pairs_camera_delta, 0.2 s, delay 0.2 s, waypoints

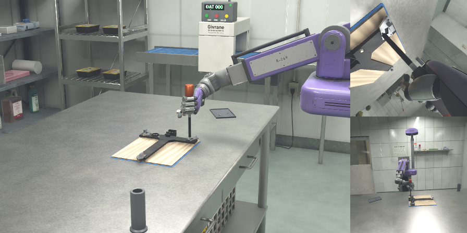R -2 -25 1881, -95 20 -24, 31 57 -76, 0, tips 36 66 101, 19 31 74, 6 29 74, -8 26 70, -21 27 70. Base. Camera 652, -1 -96 -28

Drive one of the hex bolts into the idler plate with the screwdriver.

position x=+1 y=+4 z=+0 rotation rx=+0.5 ry=-0.2 rz=+0.1 thumb thumb_x=-2 thumb_y=+2 thumb_z=-1 index index_x=+1 index_y=-1 index_z=-4 middle middle_x=-1 middle_y=-1 middle_z=-2 ring ring_x=-1 ring_y=+3 ring_z=-16 little little_x=+4 little_y=+0 little_z=-18
